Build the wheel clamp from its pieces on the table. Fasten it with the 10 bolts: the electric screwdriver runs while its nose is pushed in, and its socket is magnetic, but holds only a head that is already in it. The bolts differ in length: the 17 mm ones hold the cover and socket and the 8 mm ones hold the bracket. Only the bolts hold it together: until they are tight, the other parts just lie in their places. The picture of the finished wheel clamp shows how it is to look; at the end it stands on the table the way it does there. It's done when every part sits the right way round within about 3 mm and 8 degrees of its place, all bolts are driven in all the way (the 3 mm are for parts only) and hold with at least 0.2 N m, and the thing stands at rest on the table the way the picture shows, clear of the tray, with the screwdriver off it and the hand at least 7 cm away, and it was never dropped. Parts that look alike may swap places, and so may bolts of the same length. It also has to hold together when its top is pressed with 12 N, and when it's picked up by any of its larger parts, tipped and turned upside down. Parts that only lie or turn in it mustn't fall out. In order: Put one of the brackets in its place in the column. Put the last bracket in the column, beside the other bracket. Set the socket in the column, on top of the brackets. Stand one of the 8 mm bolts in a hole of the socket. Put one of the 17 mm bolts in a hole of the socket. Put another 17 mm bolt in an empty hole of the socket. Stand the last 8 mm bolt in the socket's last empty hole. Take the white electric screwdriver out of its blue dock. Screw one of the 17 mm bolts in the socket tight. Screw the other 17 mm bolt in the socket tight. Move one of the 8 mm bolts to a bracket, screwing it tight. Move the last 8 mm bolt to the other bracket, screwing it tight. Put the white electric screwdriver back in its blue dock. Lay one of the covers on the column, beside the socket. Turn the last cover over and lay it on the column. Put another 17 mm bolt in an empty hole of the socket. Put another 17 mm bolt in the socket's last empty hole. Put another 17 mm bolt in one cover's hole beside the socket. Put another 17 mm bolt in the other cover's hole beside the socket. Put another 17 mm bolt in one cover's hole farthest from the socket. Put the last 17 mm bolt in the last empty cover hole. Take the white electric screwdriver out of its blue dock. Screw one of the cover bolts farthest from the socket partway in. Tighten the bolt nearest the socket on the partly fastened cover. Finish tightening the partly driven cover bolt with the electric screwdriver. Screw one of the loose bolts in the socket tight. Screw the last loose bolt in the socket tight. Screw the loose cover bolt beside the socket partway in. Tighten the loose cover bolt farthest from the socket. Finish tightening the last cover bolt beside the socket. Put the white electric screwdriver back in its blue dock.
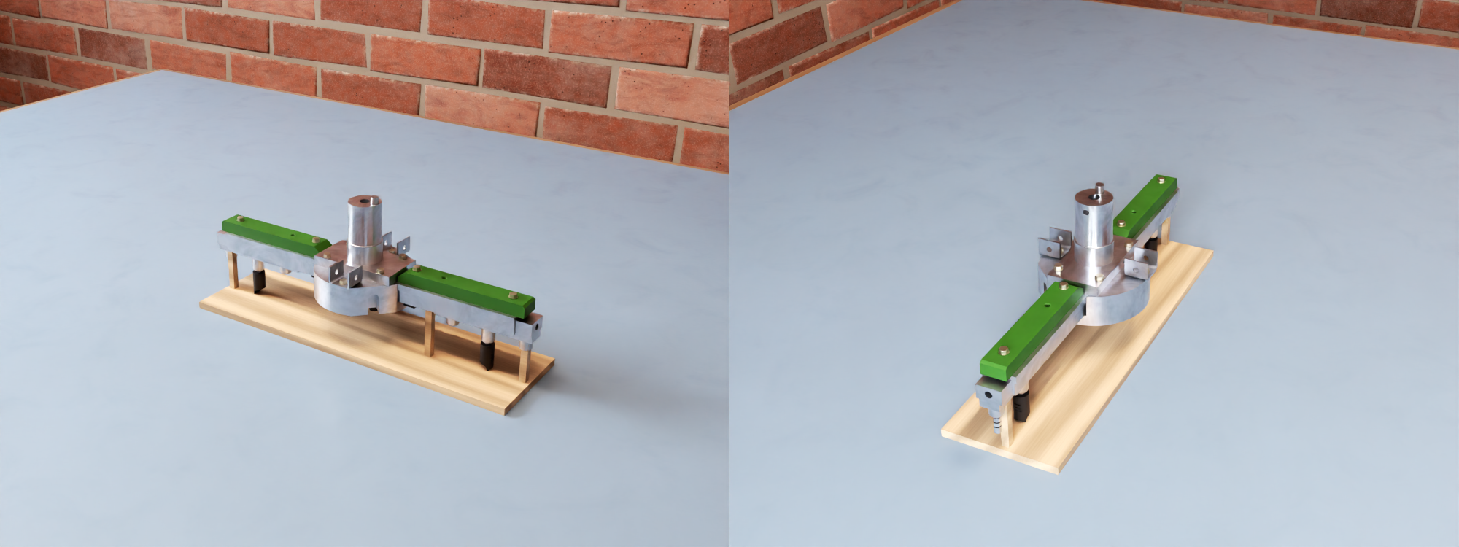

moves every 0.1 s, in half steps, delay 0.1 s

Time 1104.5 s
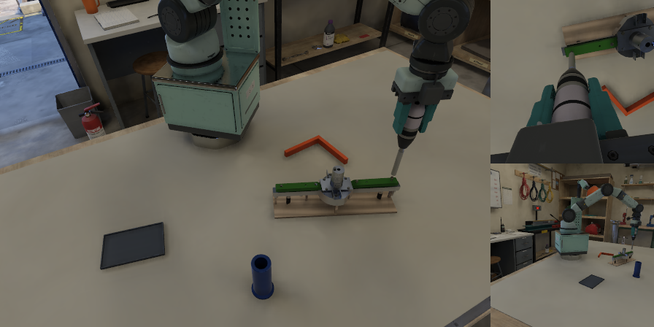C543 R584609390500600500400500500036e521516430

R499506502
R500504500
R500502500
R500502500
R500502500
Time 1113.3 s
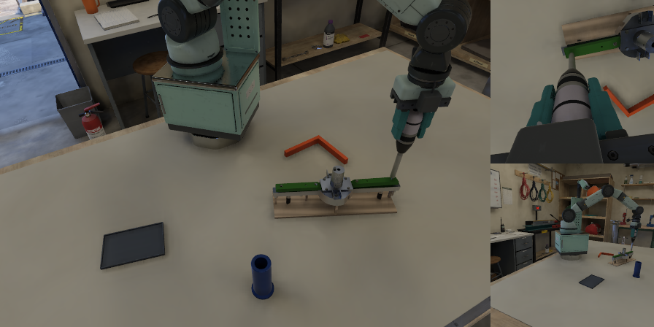C543 R584613390501600501400501500036e522518428

hold
hold
hold
hold
hold
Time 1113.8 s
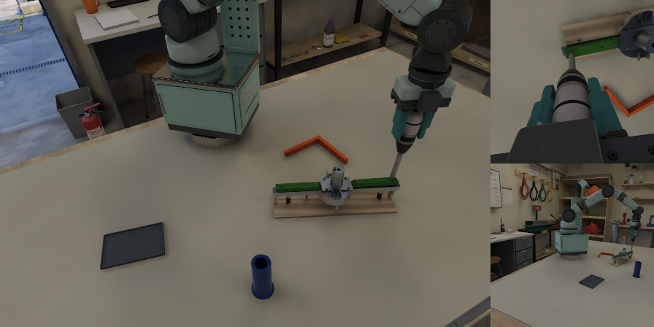C543 R584613390500600502400500500036e522519428

hold
hold
hold
hold
hold
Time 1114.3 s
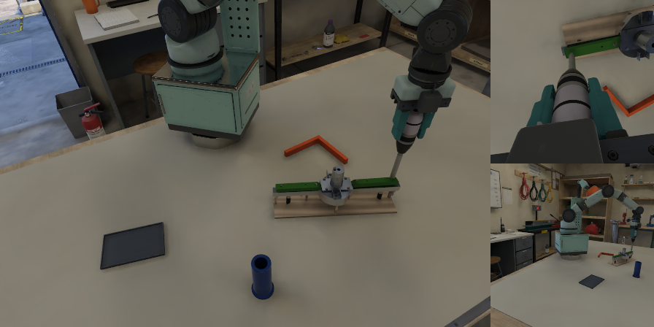C543 R584613390501600502400501500036e522519428

hold
hold
hold
hold
hold
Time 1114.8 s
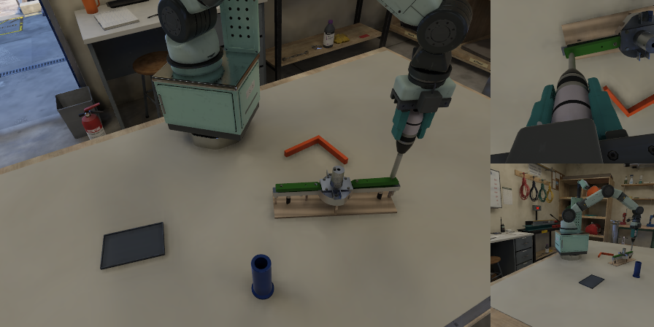C543 R584613390500600502400500500036e522519428

Re508500510
hold
hold
R498504496
R498498496
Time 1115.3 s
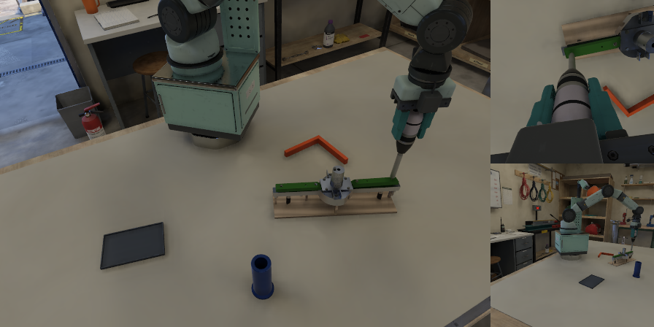C543 R584613390501600502400501500036e522519429

R498496496
R498496496
hold
R499500497
hold
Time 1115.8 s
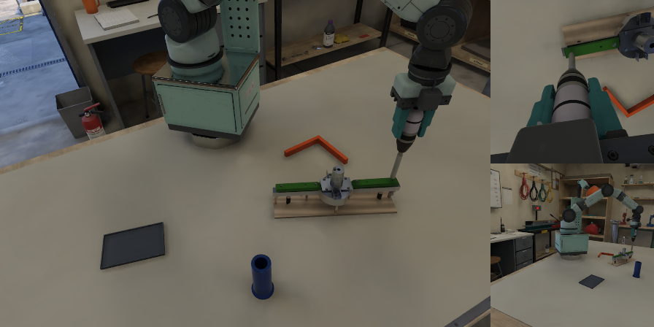C543 R584611390501600500400501500036e522518430

hold
hold
hold
hold
hold
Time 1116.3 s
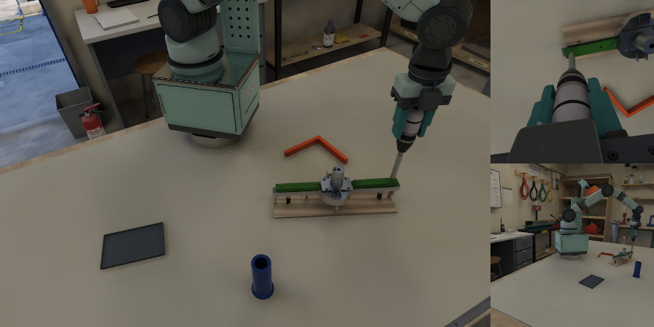C543 R584611390501600500400501500036e522518430

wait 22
R499498497
hold
R499498494
hold
R501500498
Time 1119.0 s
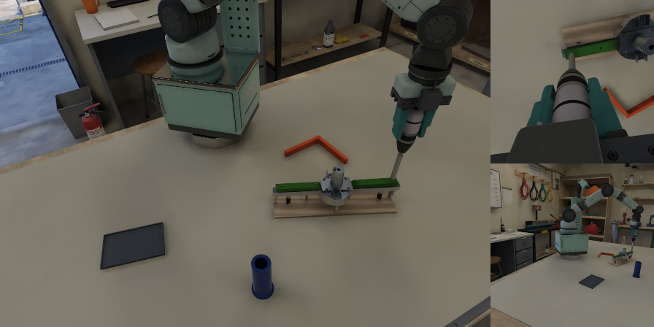C543 R584611389500600500400500500036e522518430

R503500502
R503498502
hold
R501498503
hold
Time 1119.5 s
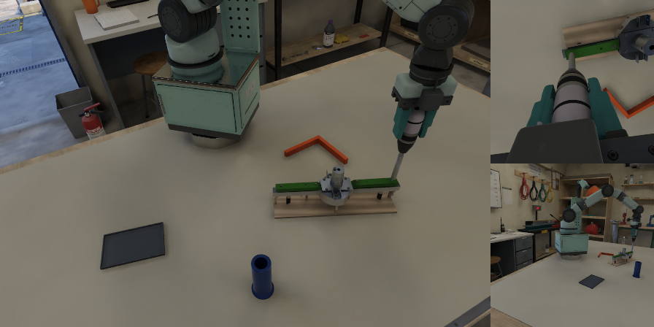C543 R584611389500600500400500500036e522518430

R501500503
R499498502
hold
R497498501
hold
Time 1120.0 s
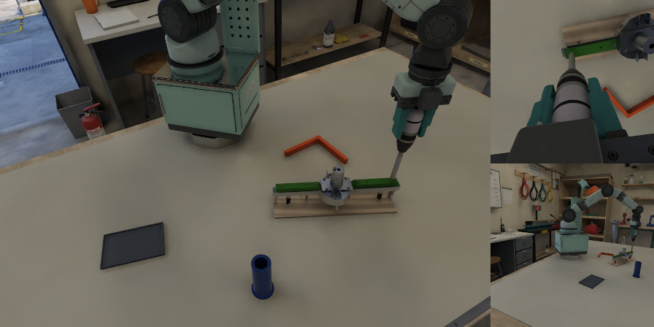C543 R584611390500600500400500500036e522518430

R497500498
hold
R499498497
R499498497
R501500498
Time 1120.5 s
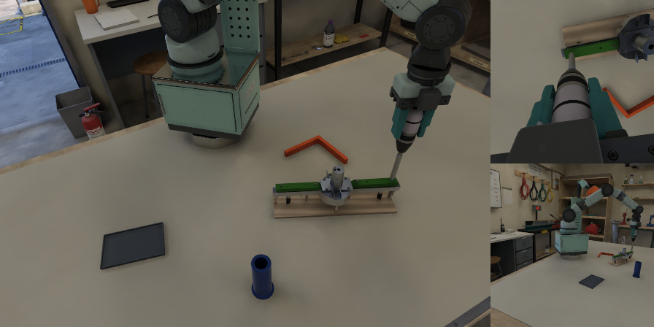C543 R584611390501600500400501500036e522517430

hold
R502500501
hold
hold
hold
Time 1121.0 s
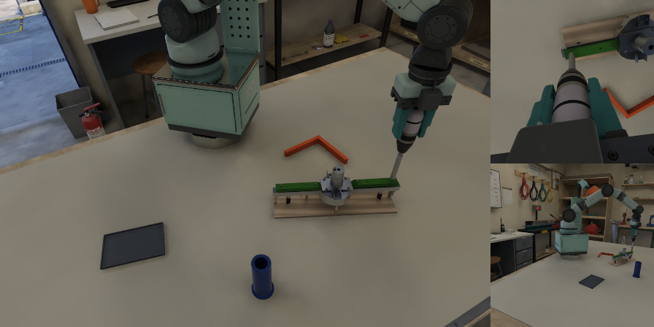C543 R584611389500600500400500500036e522518430

hold
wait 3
R500502500
R502506501
hold
R500506500
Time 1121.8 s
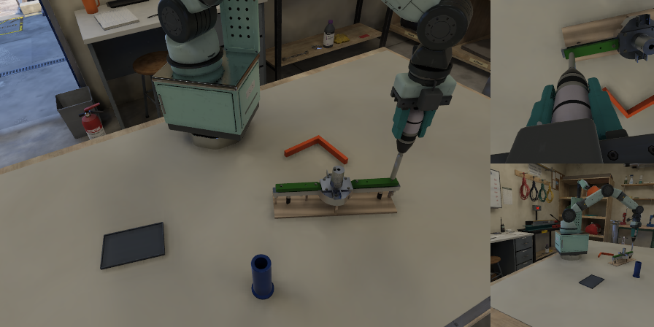C543 R584612390500600500400500500036e522518430

R498508499
hold
hold
hold
R499508497
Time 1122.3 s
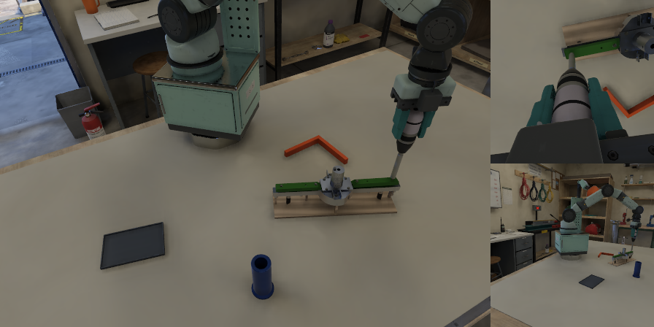C543 R584612390501600500400501500036e522518429

hold
hold
R498508499
hold
hold
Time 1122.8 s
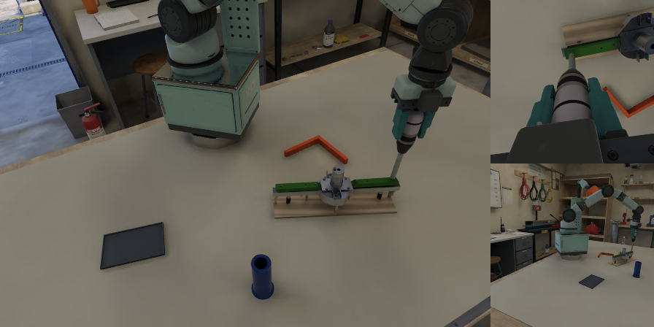C543 R584612390500600501400500500036e522518429

hold
hold
hold
hold
hold
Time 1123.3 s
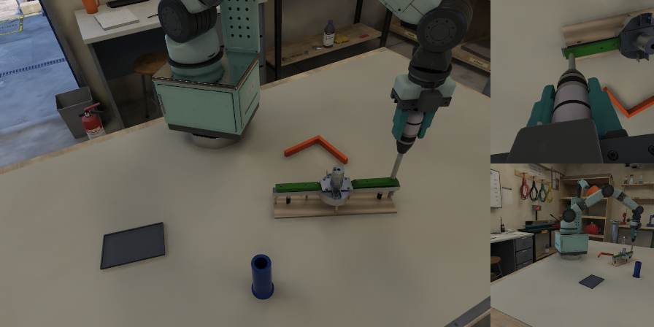C543 R584612390501600501400501500036e522518429

R498510499
hold
R499508497
hold
hold
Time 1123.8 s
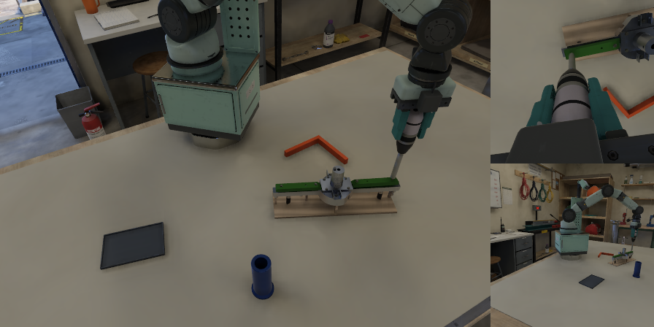C543 R584612390500600501400500500036e522518429

R498508499
hold
hold
hold
hold
